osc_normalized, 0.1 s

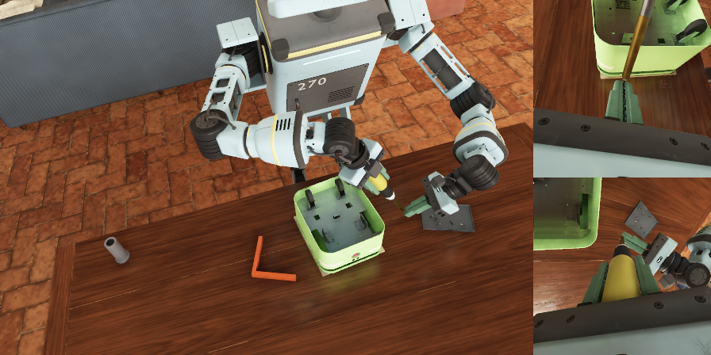R 525 -5 1043, 8 49 -87, -52 77 38, 36. L 542 89 895, -13 -73 -67, -98 17 0, 2. Base. Camera 1095 -323 1862, -64 5 -77, 23 97 -13

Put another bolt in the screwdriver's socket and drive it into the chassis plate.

[0.000, 0.000, 0.000, 0.000, 0.000, 0.000, 0.53, 0.002, -0.005, 0.010, 0.000, 0.000, 0.000, 0.99, 0.000, 0.000, 0.000]
